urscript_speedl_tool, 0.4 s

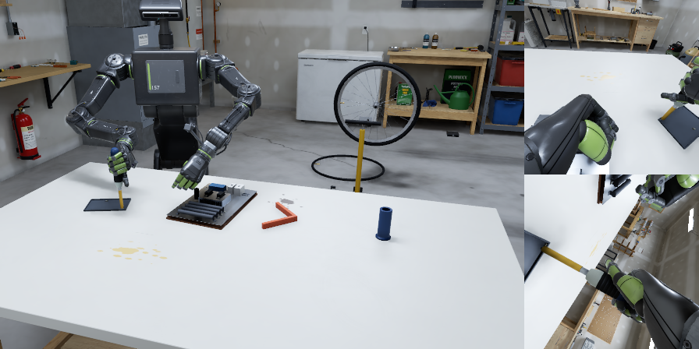R -533 564 1454, -61 26 -75, 78 5 -62, 0, tips 65 96 78, 21 30 70, 5 29 61, -11 28 55, -27 37 70. L -302 618 1491, -62 77 15, 11 -10 99, 0, tips 21 -44 80, 17 -47 124, 6 -44 74, -10 -40 66, -22 -38 60. Base. Camera 1476, 0 36 93, 100 0 0

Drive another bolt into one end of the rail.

speedl(in_tool([-0.003, -0.001, 0.001, 0.00, 0.00, 0.00]), a=5) # right
rq_move(254) # right
set_thumb([0.000, 0.000, 0.000]) # right
set_index([0.000, 0.000, 0.000]) # right
set_middle([0.000, 0.000, 0.000]) # right
set_ring([0.000, 0.000, 0.000]) # right
set_little([0.000, 0.000, 0.000]) # right
speedl(in_tool([0.000, 0.000, 0.000, 0.00, 0.00, 0.00]), a=5) # left
rq_move(255) # left
set_thumb([0.000, 0.000, 0.000]) # left
set_index([0.000, 0.000, 0.000]) # left
set_middle([0.000, 0.000, 0.000]) # left
set_ring([0.000, 0.000, 0.000]) # left
set_little([0.000, 0.000, 0.000]) # left
set_base([0.000, 0.000, 0.000])
